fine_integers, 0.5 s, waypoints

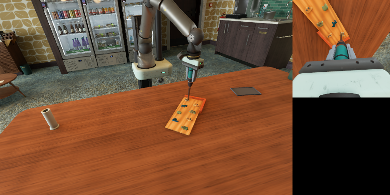R 530 151 162, -4 0 -100, -95 -31 4, 33. Base. Camera 1218 -241 522, -84 15 -53, 22 97 -8
52981,15122,16208,25253,-18311,-506,3276,0,0,0

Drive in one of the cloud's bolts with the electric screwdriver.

57519,15185,15280,23493,-17133,-4162,2276,-6,2,0
